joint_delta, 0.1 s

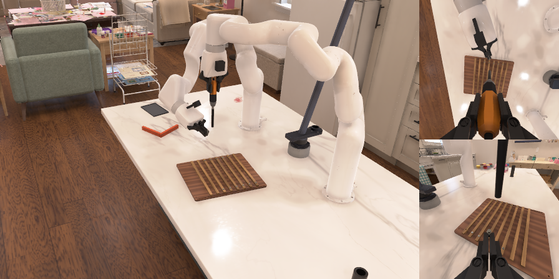R joints -37 21 33 130 50 77 -145, 417 -164 892, -32 87 -37, 94 34 0, 2. L joints 46 15 5 75 -1 88 -39, 410 -99 1126, 0 -3 -100, -100 0 0, 27. Camera 1141 1252 1740, -41 -77 -49, -89 46 2

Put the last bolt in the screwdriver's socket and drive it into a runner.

R500500500500500500500498 L520555506434492509523475
